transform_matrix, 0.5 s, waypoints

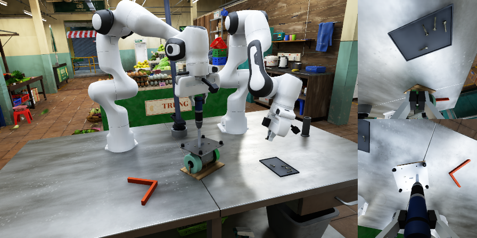R 458 -26 322, 0 1 -100, 31 -95 -1, 31. L 494 295 130, 0 -34 -94, 94 -32 12, 3. Camera 1300 -319 541, -92 23 -31, 25 97 -5
right matrix: 0.951 0.310 0.001 0.458 0.310 -0.951 0.006 -0.026 0.003 -0.006 -1.000 0.322; gripper: 0.031
left matrix: 0.343 0.939 0.002 0.494 0.884 -0.322 -0.337 0.295 -0.316 0.118 -0.941 0.130; gripper: 0.003

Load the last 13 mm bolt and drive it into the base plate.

right matrix: 0.951 0.309 0.008 0.458 0.309 -0.951 0.004 -0.027 0.009 -0.002 -1.000 0.314; gripper: 0.000
left matrix: 0.092 0.996 -0.002 0.490 0.832 -0.078 -0.549 0.272 -0.547 0.049 -0.836 0.165; gripper: 0.000
